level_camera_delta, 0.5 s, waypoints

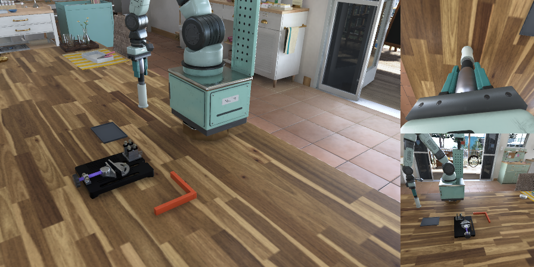R -263 454 1405, 0 100 0, -60 0 -80, 35. Camera 613, 0 47 88, 100 -1 0

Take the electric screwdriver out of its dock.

R500420500500500500465
